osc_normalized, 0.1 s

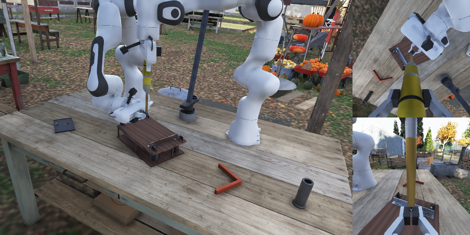R 436 -28 181, 0 100 0, 100 0 0, 3. L 436 -21 400, -1 1 -100, -75 -66 -1, 34. Camera 1263 511 648, -82 -38 -43, -45 89 8

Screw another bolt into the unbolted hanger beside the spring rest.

[-0.001, 0.000, 0.003, 0.000, 0.000, 0.000, 0.87, 0.000, 0.000, 0.000, 0.000, 0.000, 0.000, 1.00]
